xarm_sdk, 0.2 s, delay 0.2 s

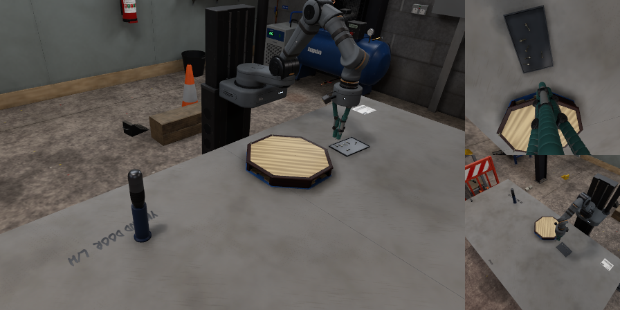R 556 3 85, 0 0 -100, 91 41 0, 6. Base. Camera 1182 -1118 715, -63 58 -52, 66 75 4
arm.set_servo_cartesian([555.6, 2.9, 85.5, 180.0, 0.1, 114.0])
arm.set_gripper_position(39)
base.move(0.0, 0.0, 0.0)

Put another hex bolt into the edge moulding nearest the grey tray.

arm.set_servo_cartesian([545.9, -45.4, 75.3, 180.2, 0.1, 114.2])
arm.set_gripper_position(27)
